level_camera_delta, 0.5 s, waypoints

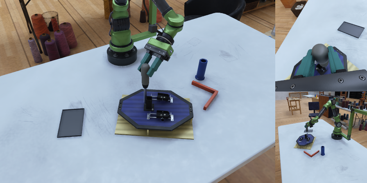R 26 544 698, -53 56 -63, -75 3 66, 34. Camera 768, -1 68 73, 100 1 0

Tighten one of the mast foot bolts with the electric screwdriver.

R500505500501500499466
